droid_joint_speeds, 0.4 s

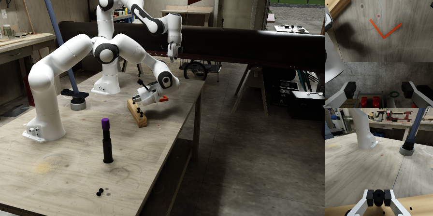R joints 34 55 7 75 8 121 12, 409 -15 882, -83 -46 -30, -49 87 2, 17. L joints 4 -4 4 127 0 58 8, 569 283 1072, 0 0 -100, 0 100 0, 80. Camera 1007 -1458 1511, -26 88 -40, 96 29 2

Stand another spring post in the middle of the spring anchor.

[0.04, 0.33, 0.01, -0.41, 0.00, 0.12, 0.06, 1.00, 0.00, 0.00, 0.00, 0.00, 0.00, 0.00, 0.00, 0.00]
